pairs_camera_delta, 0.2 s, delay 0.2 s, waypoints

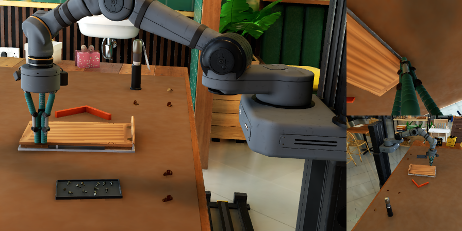R -358 62 1474, -6 96 28, 10 28 -95, 4. Base. Camera 528, 6 -96 -28

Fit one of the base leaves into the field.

position x=-2 y=+0 z=+4 rotation rx=+0.0 ry=-0.2 rz=-0.3 grip=-3 | base forward=+0 left=+0 turn_left=+0.0
